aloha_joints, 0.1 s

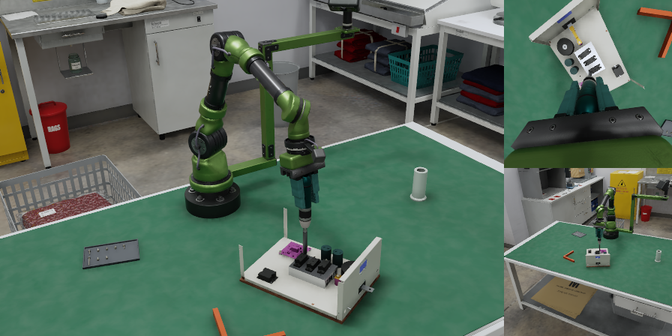R joints -29 14 -24 98 -12 70 158, 432 64 212, 18 2 -98, 11 -99 0, 31. Camera 1417 -569 905, -79 40 -46, 47 88 -4
[-0.500, 0.251, -0.416, 1.704, -0.213, 1.213, 2.750, 0.33]

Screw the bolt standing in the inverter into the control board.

[-0.501, 0.250, -0.415, 1.712, -0.211, 1.204, 2.754, 0.00]
